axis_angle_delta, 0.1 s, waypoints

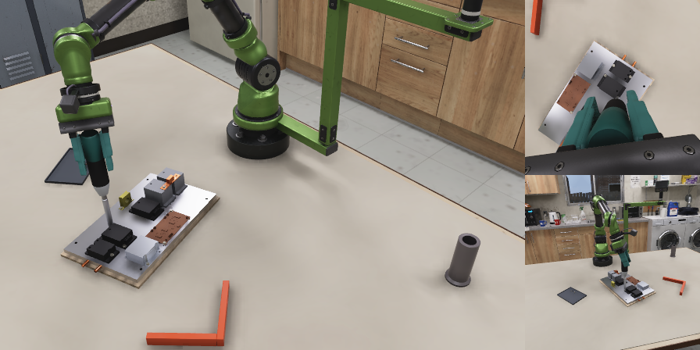R 481 80 193, 14 31 -94, 91 -42 0, 38. Camera 781 890 757, -54 -60 -59, -74 67 0

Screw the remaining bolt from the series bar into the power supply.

position: -0.8 -0.1 2.5; rotation: 0.06 -0.56 0.83 0.6; gripper: 0.0
